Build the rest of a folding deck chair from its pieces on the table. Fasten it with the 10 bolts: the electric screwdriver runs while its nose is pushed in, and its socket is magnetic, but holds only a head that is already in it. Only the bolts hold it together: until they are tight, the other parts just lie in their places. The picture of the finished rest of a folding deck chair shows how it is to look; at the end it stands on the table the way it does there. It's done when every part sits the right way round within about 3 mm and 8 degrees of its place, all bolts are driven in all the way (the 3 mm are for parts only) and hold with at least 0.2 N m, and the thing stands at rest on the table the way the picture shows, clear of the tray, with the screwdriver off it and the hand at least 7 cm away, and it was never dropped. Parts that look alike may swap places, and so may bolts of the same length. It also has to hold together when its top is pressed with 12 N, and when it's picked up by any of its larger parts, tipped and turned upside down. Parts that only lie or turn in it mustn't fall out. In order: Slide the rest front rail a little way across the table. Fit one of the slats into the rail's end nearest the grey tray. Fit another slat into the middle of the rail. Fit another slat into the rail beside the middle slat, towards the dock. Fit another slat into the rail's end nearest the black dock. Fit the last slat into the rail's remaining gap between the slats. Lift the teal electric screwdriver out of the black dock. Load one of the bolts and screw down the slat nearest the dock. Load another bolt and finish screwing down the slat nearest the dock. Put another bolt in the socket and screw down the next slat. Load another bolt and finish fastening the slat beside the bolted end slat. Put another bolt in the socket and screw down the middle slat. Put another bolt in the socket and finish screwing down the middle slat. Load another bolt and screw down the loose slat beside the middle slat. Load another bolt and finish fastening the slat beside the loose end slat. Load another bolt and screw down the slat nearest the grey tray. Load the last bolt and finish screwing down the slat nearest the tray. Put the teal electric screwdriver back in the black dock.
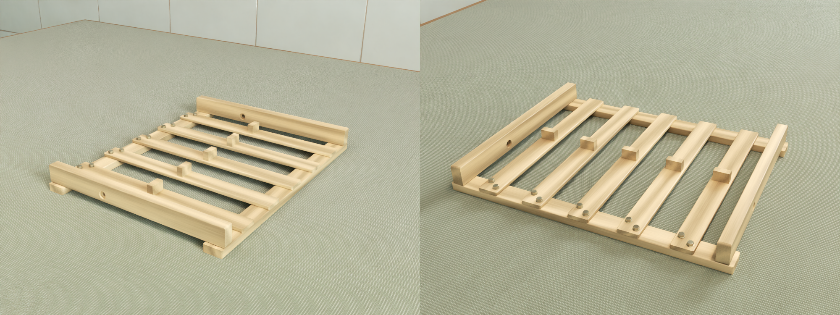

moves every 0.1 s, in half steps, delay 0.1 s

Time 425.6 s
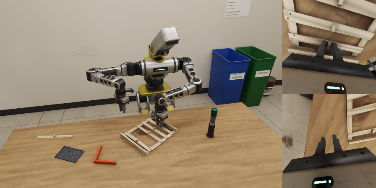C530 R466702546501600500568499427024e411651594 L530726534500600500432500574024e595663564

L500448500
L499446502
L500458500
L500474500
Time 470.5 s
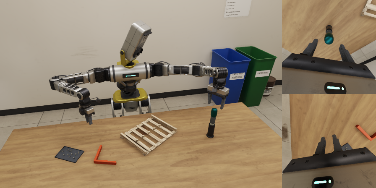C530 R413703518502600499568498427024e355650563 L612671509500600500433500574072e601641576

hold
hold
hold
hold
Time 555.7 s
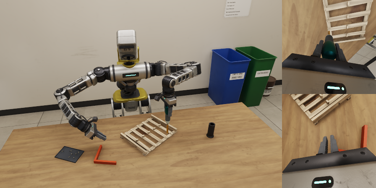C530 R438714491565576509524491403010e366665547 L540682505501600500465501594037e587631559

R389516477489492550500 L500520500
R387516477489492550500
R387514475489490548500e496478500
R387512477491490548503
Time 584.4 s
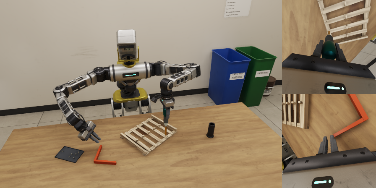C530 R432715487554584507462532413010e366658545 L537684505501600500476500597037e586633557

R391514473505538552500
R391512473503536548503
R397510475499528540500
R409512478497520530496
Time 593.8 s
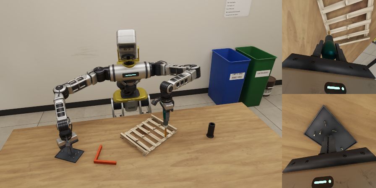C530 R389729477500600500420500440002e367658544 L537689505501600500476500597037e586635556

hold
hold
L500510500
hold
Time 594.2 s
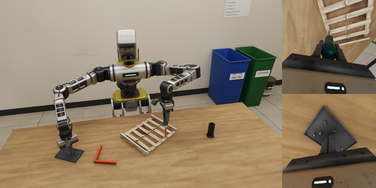C530 R389729477500600500420500440002e367658544 L537689505501600500476500597037e586635556

R500492500
R500476500
R508456502e494478504
R526438505500498496500 Le500498502
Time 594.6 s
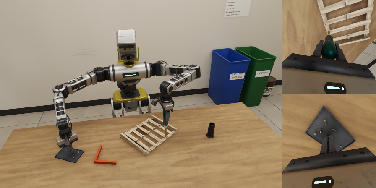C530 R389725477500600500420499440002e367657544 L537689505501600500476500597037e586635556

R554440511502490488500
R585464520505480476500
R607486523503472464500 L500510500
R617496525501468456500
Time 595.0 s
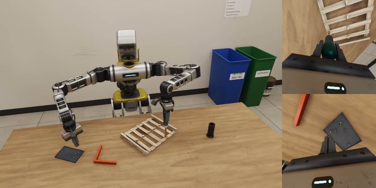C530 R400715480509600501425507434002e366653545 L537689505501600500476500597037e586634557

R619496525497466450500 L500510500
R619496525493464448500
R619494525489466448500
R617492525487468448500e508524494 L500510500
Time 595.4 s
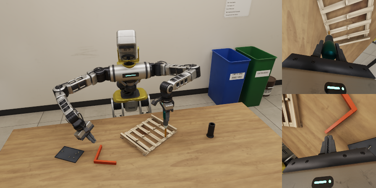C530 R429714486546589506455529416002e367657544 L537689505501600500476500597037e586635557

R617490525485470448500
R615490525481472447500
R615490525479474445500
R613490525477476445500 L500510500
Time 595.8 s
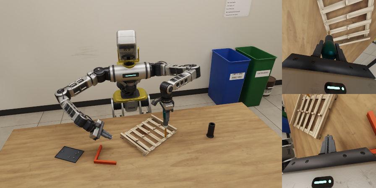C530 R454712492574566510487530405002e369664543 L537689505501600500476500597037e586635557

R613490523475480447500
R613488523473484447500
R609490523475488451500 L500510500
R603492525479492459500
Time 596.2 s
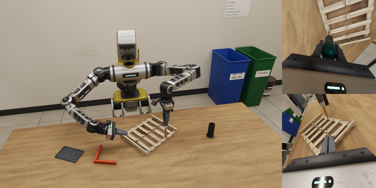C530 R476709497591539513508514401002e377677541 L537689505501600500476500597037e586635557

R591494522487496472500e550544493
R572496518492498486500 L500510500
R548498511496500494500
R522500505 L500512500
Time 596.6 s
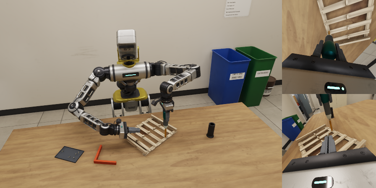C530 R497708502597519514514500401002e387688539 L537690505501600500476500597037e586634556

hold
hold
hold
hold
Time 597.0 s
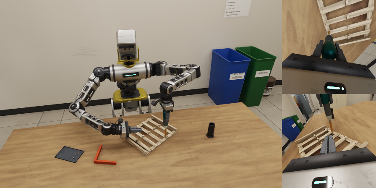C530 R498708502597518514514500401002e389689539 L537690505501600500476500597037e586635556

hold
R500502500
hold
hold
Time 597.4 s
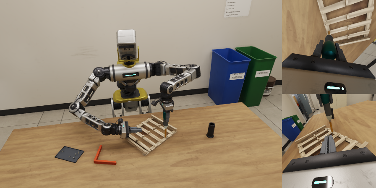C530 R498708502597518514514500401002e389689539 L537690505501600500476500597037e586635556

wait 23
L500508500
L500504500
L496502506494500498500
L488504518486500490500
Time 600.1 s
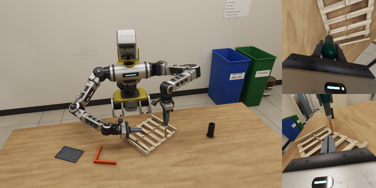C530 R498708502597518514514500401002e389689539 L537689505501600500476501597037e586634556

L479506529476500483500
L473510537471500479500
L471514537469500477500
L471516537471500477500
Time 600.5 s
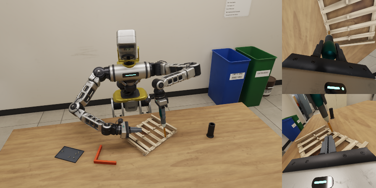C530 R498708502597518514514500401002e389689539 L532690512515597481477522595037e587632558

L477512529476500481500
L485502520482500490500
L492488510490500496500
L494472502498502498500
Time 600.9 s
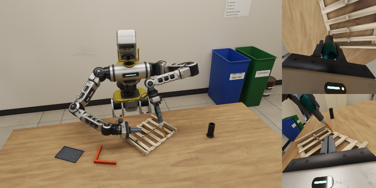C530 R498708502597518514514500401002e389689539 L528692517526591467481539590037e582629554

L496454494508508500500
L494432482518514506500
L489416472524520511500
L481406467526524511500
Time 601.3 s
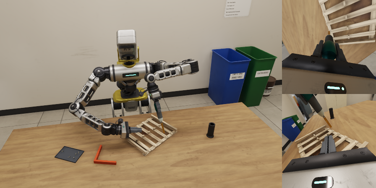C530 R498708502597518514514500401002e389689539 L526680515521594472487531594037e582625555

L469412465528526511500
L453430463528528513500
L437454462526526515500
L427476464522522515500e431496460
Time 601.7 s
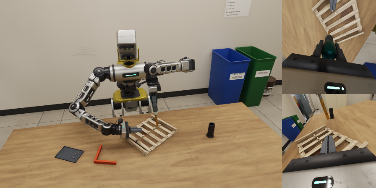C530 R498708502597518514514500401002e389689539 L518663507508599491504509599037e575621552

L423490474514518510500
L424496486506510506500
L444504494
L474512499
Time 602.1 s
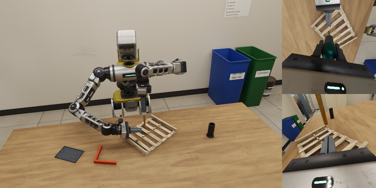C530 R498708502597518514514500401002e389689539 L503661502501600500515500599037e560621544

L494514500
hold
hold
hold
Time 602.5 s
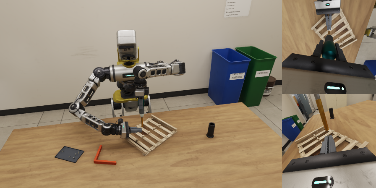C530 R498708502597518514514500401002e389689539 L500663502501600499515501599037e558622543

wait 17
L496502500
L490508500
L490512500502498500500
R500498500 L494508502
L498504502500500500500
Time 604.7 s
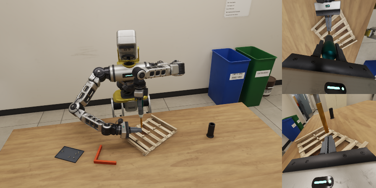C530 R498708502597518514514500401002e389689539 L498665502501600500514500599037e557622542

L500502500
L502502500500496500500
L502502500500490500500
L500502500500486500500
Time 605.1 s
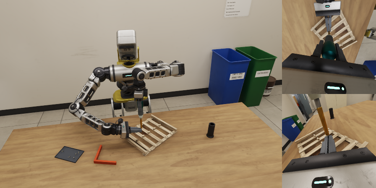C530 R498708502597518514514500401002e389689539 L498666502501600500513500599037e557623542

L500502500500482500500
L500502502500478500500
L500500502500476500500
L500498502500478500500
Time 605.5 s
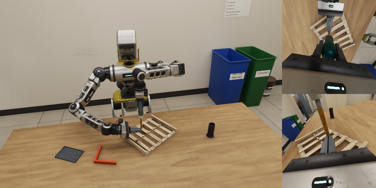C530 R498708502597518514514500401002e389689539 L498667502501600500499500600037e558623542

L498498502502478500500
L500498500502482500500
hold
L500500502500498500500
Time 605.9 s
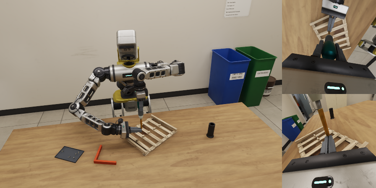C530 R498708502597518514514500401001e389689539 L498667502501600500484500599037e557622542

hold
hold
L500498500
hold
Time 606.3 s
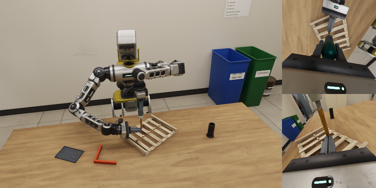C530 R498708502597518514514500401001e389689539 L498667502501600499483501598037e557622542

hold
hold
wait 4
L500498500502500500500
hold
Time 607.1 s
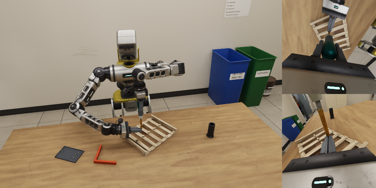C530 R498708502597518514514500401001e389689539 L498667502501600500483500598037e557622542

hold
L500498502
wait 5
R500502500500500500514
R500502500500500500510
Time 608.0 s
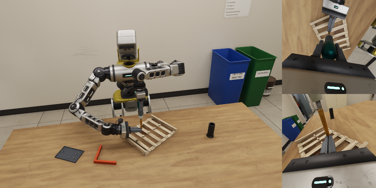C530 R498708502597518514514500401001e389689539 L498667502501600500483500598037e557622542

hold
hold
R492498500 L506494500
R478494497 L518488500
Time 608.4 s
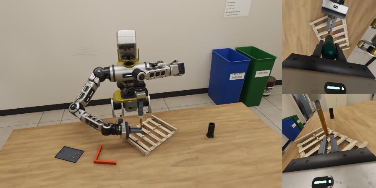C530 R498708502597518514514500401011e389689539 L498667502501600501483500598037e557622542

R456494493500500502500 L538492497
R432494486 L562510492
R415498480500500508500 L580526484e555514520
R405506473497500520500 L589534480
